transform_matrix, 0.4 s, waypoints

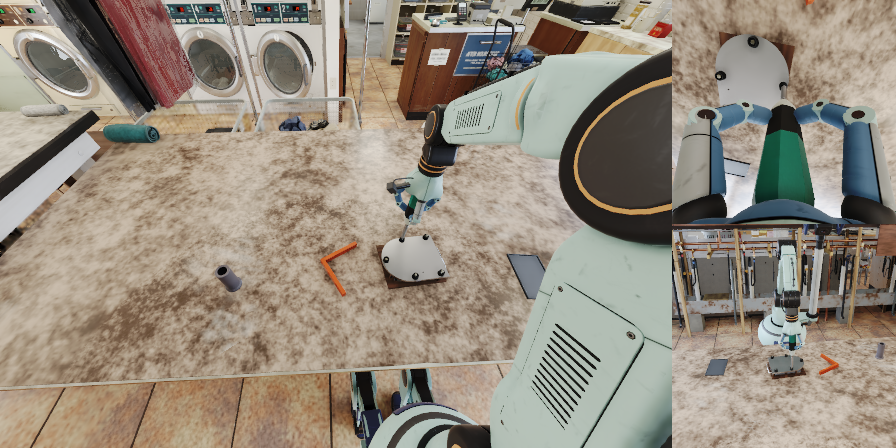R 457 -21 166, -2 3 -100, 96 -27 -3, 29, tips 0 -23 132, 19 9 132, -19 12 131. Base. Camera 57 207 639, 62 -3 -78, -4 -100 0
matrix: 0.268 0.963 -0.023 0.457 0.963 -0.267 0.031 -0.021 0.024 -0.030 -0.999 0.166; gripper: 0.029; thumb: 0.000 -0.023 0.132; index: 0.019 0.009 0.132; middle: -0.019 0.012 0.131
base: 0.000 0.000 0.000

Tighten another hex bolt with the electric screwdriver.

matrix: 0.268 0.963 -0.023 0.456 0.963 -0.267 0.031 -0.021 0.024 -0.030 -0.999 0.166; gripper: 0.014; thumb: 0.000 -0.005 0.120; index: -0.007 -0.005 0.110; middle: 0.005 -0.001 0.112
